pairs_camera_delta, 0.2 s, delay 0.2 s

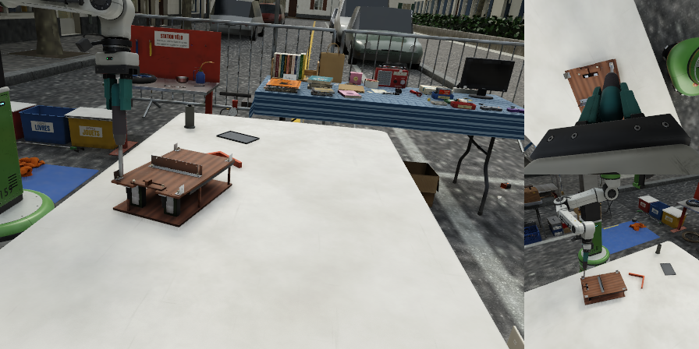R -349 -169 1052, -2 99 17, -91 -9 40, 32. Base. Camera 1266, 7 -93 -36

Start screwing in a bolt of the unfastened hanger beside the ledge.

position x=+6 y=+7 z=-24 rotation rx=+7.4 ry=+0.1 rz=+1.5 grip=-32
